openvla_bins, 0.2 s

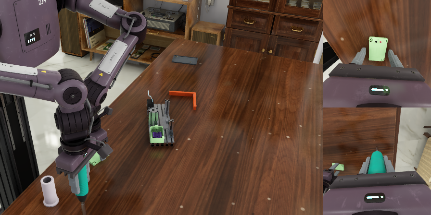R -212 198 894, -4 84 54, -36 49 -79, 36. L -245 169 1277, 1 81 59, 74 39 -55, 65. Base. Camera 873, 4 -84 -54

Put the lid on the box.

128 128 128 128 128 128 61 129 133 132 129 127 128 151 128 128 128
